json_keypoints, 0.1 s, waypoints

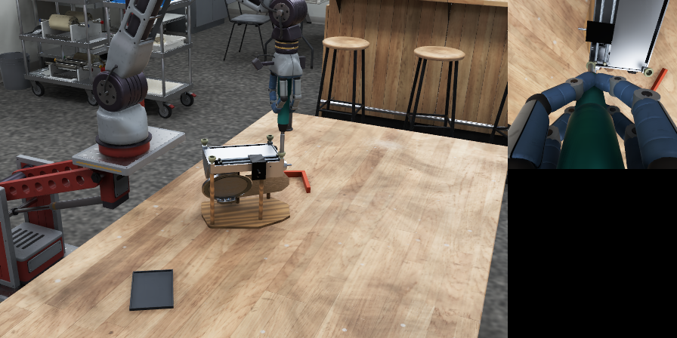R 849 -54 332, 0 -1 -100, -70 71 0, 0, tips 21 -3 143, 18 8 146, -18 5 145, -18 -6 145. Base. Camera 1390 -1491 825, -36 84 -40, 91 41 2
{"arm": {"points": [849.1, -53.0, 452.5, 856.0, -61.0, 332.5, 841.9, -46.8, 332.5], "thumb": [20.9, -3.1, 143.5], "index": [18.4, 7.9, 145.6], "middle": [-18.4, 4.6, 145.2], "ring": [-18.4, -6.0, 145.3]}, "base": [0.0, 0.0, 0.000]}

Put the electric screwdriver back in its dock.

{"arm": {"points": [848.9, -53.8, 450.0, 855.9, -61.1, 330.0, 842.0, -46.7, 330.0], "thumb": [18.6, 14.0, 133.2], "index": [18.4, -24.0, 124.5], "middle": [-18.4, -26.3, 123.6], "ring": [-18.4, 25.6, 124.2]}, "base": [0.0, 0.2, 0.000]}
